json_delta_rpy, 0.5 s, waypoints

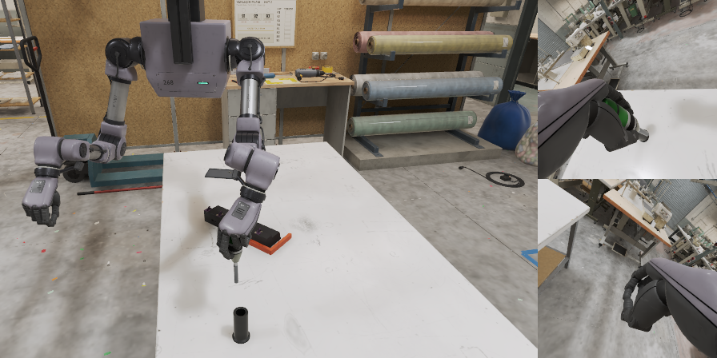R 501 -331 208, 0 0 -100, 100 0 0, 0, tips 15 41 108, 21 50 110, 5 43 70, -11 41 62, -27 38 56. L 642 215 247, -9 1 -100, -81 58 8, 27, tips 14 -25 124, 22 -67 125, 5 -68 125, -12 -43 56, -28 -40 51. Base. Camera 1409 305 831, -89 -1 -45, -2 100 2

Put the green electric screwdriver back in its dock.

{"right": {"position": {"x": -1.1, "y": -0.1, "z": -0.4}, "thumb": {"thumb_x": 0.2, "thumb_y": 2.0, "thumb_z": -1.0}, "index": {"index_x": 0.0, "index_y": -2.0, "index_z": -1.1}, "middle": {"middle_x": 0.0, "middle_y": 0.6, "middle_z": -0.7}, "ring": {"ring_x": 0.0, "ring_y": 0.0, "ring_z": 0.1}, "little": {"little_x": 0.0, "little_y": 0.0, "little_z": 0.1}}, "left": {"position": {"x": -0.7, "y": -0.3, "z": 0.4}, "grip": 0.13, "thumb": {"thumb_x": 2.0, "thumb_y": -29.1, "thumb_z": -10.0}, "index": {"index_x": 0.0, "index_y": 15.0, "index_z": -5.0}, "middle": {"middle_x": -1.0, "middle_y": 17.0, "middle_z": -7.0}, "ring": {"ring_x": 0.2, "ring_y": 1.0, "ring_z": 0.4}, "little": {"little_x": 0.3, "little_y": 0.5, "little_z": 0.5}}, "base": {"forward": 56.4, "left": 19.8, "turn_left": 0.1}}
